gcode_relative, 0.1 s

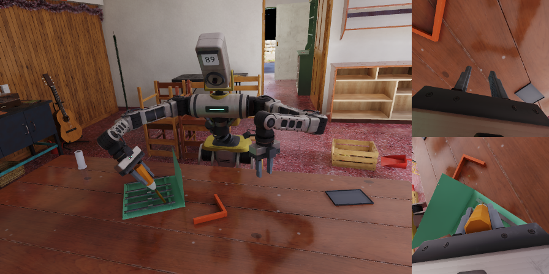R 563 -180 908, -12 58 -80, 93 -22 -30, 33. L 448 257 910, 0 1 -100, -69 72 1, 40. Base. Camera 1347 304 1417, -89 -27 -37, -26 96 -6

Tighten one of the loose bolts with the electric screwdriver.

T1 G91 G1 X3.2 Y-5.4 Z3.1 A-2.0 B-0.9 C-0.6 S22.6
